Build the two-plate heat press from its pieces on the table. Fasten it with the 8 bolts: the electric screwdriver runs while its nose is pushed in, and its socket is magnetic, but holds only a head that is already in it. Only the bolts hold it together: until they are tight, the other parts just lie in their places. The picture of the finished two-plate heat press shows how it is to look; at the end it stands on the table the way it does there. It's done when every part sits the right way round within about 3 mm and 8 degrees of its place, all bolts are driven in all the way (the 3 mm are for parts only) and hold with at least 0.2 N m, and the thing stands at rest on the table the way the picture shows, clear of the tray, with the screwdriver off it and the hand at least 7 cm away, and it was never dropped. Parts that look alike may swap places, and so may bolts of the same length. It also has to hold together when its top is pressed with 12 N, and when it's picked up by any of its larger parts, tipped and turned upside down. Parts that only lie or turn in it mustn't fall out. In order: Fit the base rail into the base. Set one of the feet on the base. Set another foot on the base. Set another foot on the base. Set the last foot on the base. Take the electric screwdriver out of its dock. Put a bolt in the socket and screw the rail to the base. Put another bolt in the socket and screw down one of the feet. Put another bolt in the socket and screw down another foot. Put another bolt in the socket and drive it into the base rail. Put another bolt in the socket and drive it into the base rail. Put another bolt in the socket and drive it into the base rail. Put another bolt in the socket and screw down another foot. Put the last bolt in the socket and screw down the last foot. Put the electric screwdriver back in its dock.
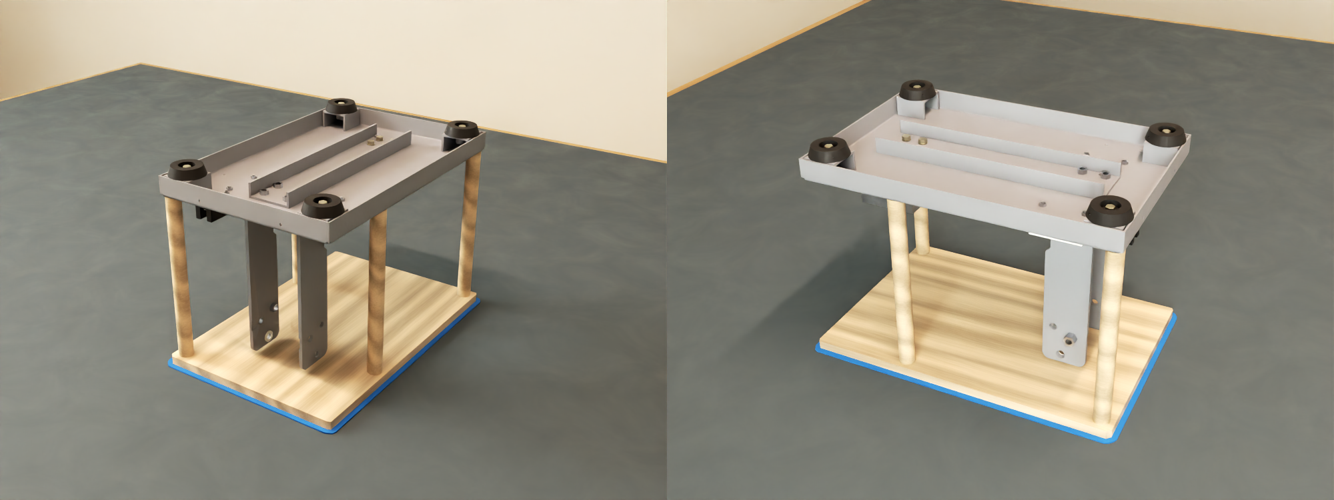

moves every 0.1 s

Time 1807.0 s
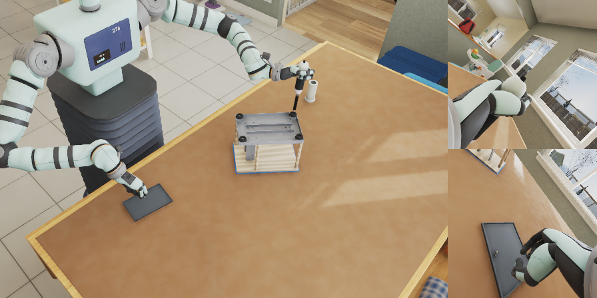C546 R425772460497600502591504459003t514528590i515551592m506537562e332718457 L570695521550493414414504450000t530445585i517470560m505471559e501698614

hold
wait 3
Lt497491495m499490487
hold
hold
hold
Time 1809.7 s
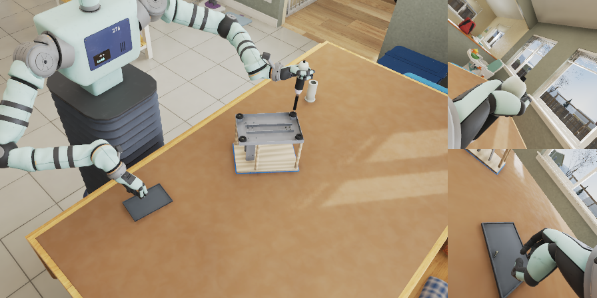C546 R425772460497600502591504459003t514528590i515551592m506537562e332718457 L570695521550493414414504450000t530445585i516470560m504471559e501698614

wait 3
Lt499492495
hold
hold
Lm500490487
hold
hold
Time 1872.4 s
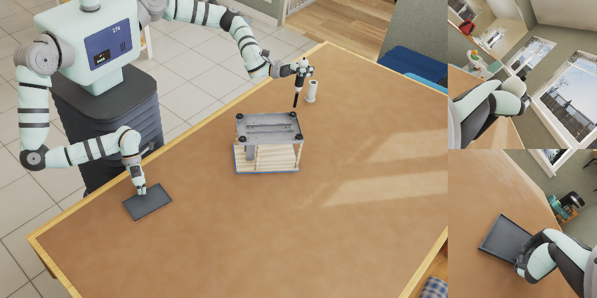C546 R428780469500600500529500404000t515534590i516547591m505537561e349732467 L570692521550492414414505449000t530445585i517470560m505471559e504691615

Rt500498501
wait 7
R499500500
R499502500
R499503501 Li501492481
R499503501
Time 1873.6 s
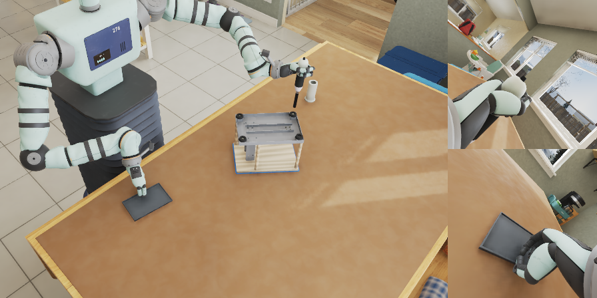C546 R428781469500600500529500404000t515532590i516547591m505537562e349732467 L570692521550492414414505449000t530445585i517470560m505471559e504691615

R499503500
R500503499
R501502497
R502501495 Lm500489488
R503501494
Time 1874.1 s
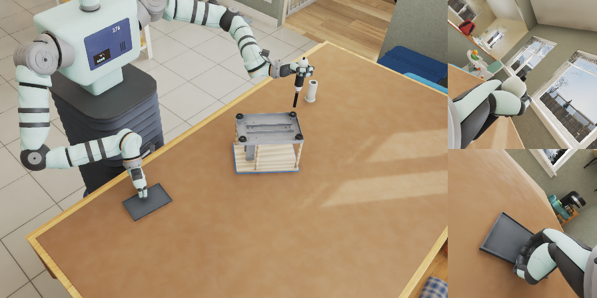C546 R429782468500600500530500404000t514532590i516548591m505537562e350732467 L570692521550492414414505449000t530445585i517470560m505471559e504691615

R503500494t501502499i500497499m500500499
R503499495t501503499m500500497
R502499496
R502499496t500504499i500497499m500500497
R503499495t501504498i501496498m500500497e505495495
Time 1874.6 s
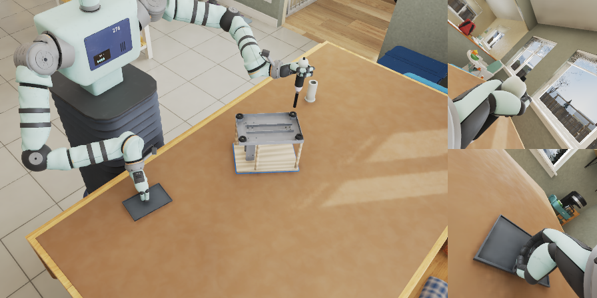C546 R431783465500600501530500404000t515532590i516547591m505537559e352731466 L570692521550492414414505449000t530445585i517470560m505471559e504691615

R503498495
R502498495
R501498496t500502499i500498499
Rt499500500i499500500m500500501
R499495500t500499500i500501500
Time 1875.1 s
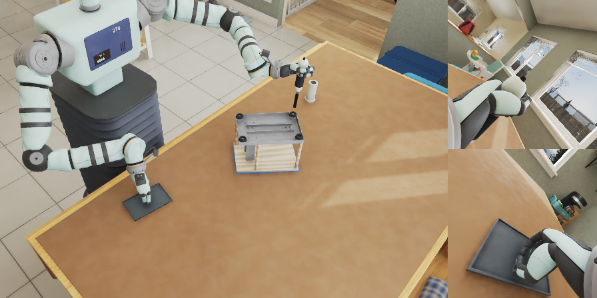C546 R432783463500600501529500404000t515532590i515547591m506537557e353729464 L570692521550492414414505449000t530445585i517470560m505471559e504691615

R499492500t500498500i500502500
R498490500500500497500t500497500i500503500
R495490501500500493500t500497500m500500502
R492490501500501488500m500500503
R491491500500501486500m500500503
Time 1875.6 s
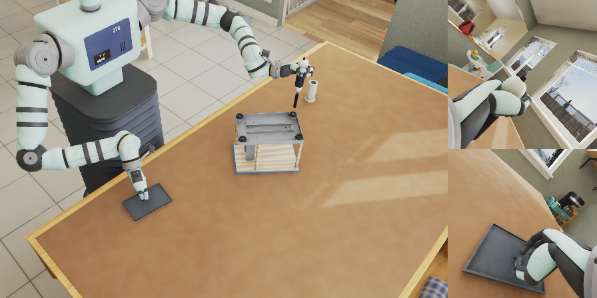C546 R431778463511599500529497404001t515529590i515550592m506537559e348728463 L570692521550492414414505449000t530445585i517470560m505471559e503691615

R491492500500501484500t500499500m500500503
R491492501500501484500
R491493501500501486500e480492497
R492494500500501488500
R495495500500500492500i500501500
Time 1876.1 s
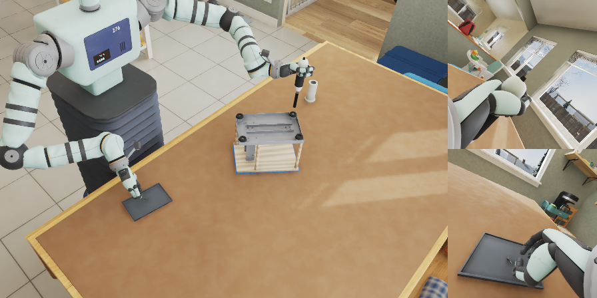C546 R428775463535594500526490404002t515528590i515550592m506537562e336724462 L570692521550492414414505449000t530445585i517470560m505471559e503691615

hold
Lt499491495
hold
hold
Lt498491494
hold
hold
hold
hold
hold
hold
hold
hold
hold
Lt497491494
hold
hold
Lm500490487
hold
hold
hold
hold
hold
hold
hold
hold
hold
hold
hold
hold
hold
hold
hold
hold
hold
Lm500489488
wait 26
Lt498491494
hold
hold
hold
hold
hold
hold
hold
hold
hold
hold
hold
hold
hold
hold
Lm500490487
hold
hold
hold
hold
hold
hold
hold
hold
hold
hold
hold
hold
hold
hold
hold
hold
Lm501489488
hold
hold
hold
hold
hold
hold
Lm500489487
hold
hold
Lm499489488
hold
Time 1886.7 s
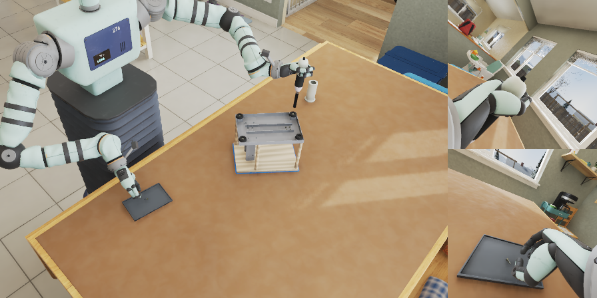C546 R427774463539592500525489404003t515528590i515551592m506537562e334724462 L570692521550492414414505449000t531445586i517470560m505471559e504691615

hold
hold
hold
hold
hold
hold
Lm501490487
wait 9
Lm500489488
hold
hold
hold
hold
hold
hold
hold
hold
Lm499490487
hold
hold
hold
hold
hold
Lm500489488
R501501501500504499500
R502504501502509500500 Lm501489488
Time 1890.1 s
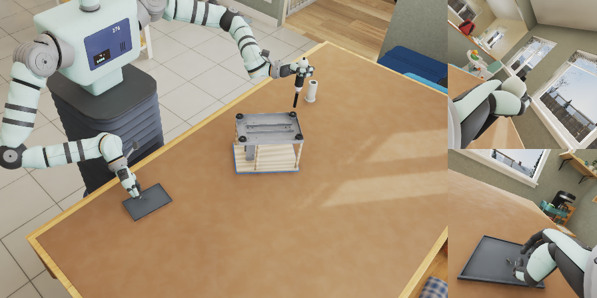C546 R428775463540592499521490403003t515528590i515551592m506537562e335725463 L570692521550492414414505449000t531445586i517470560m504471559e504691615

R503507501503512500500
R504509500503515500500
R505510500503516501500
R505509501503515501500
R503509501502511500500
